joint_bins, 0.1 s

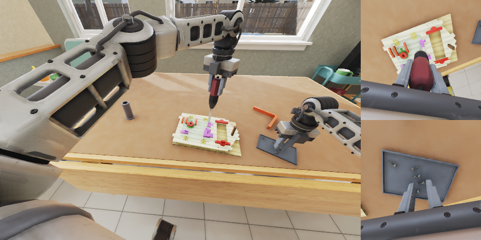R joints 64 35 -60 65 -115 93 15, 555 -277 28, 0 0 -100, 16 -99 0, 23. L joints 105 0 -103 38 -70 93 12, 582 43 223, 1 -1 -100, -42 -91 1, 34. Torso joints 338. Base. Head 20 42. Camera 119 28 458, 70 25 -67, 34 -94 0

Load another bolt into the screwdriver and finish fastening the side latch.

127 128 128 127 128 126 127 53 128 128 128 128 128 128 128 1 128 128 128 128 128 128
